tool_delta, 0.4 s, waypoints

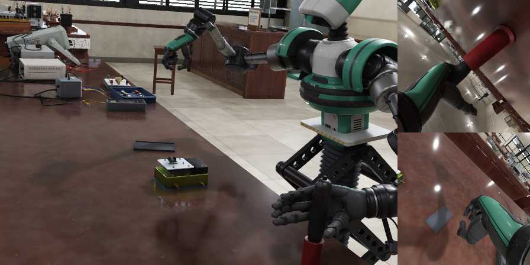R -65 262 1796, 0 100 0, -93 0 -36, 5, tips 18 32 107, 18 62 108, 7 43 75, -10 40 66, -21 39 59. L 226 397 864, -74 10 -66, 64 -16 -75, 96, tips 15 12 123, 21 -106 124, 4 -106 126, -12 -107 122, -27 -101 104. Base. Camera 540, 2 26 97, 100 -8 0

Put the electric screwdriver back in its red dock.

R500500500500500500501t499500500i500499500m500500500r500500500l500500500 L505500452t500500500i500500501m500500500r500500500l499496498 B500500500
